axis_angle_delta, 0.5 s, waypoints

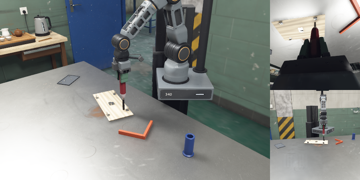R 243 -294 965, 0 0 -100, 86 50 0, 28. Base. Camera 1337 -185 1477, -88 -4 -47, -3 100 -2

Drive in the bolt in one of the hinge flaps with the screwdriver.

position: 0.1 -0.1 -0.8; rotation: 0.96 -0.21 0.20 0.1; gripper: 0.0
base: 0.0 0.0 0.0
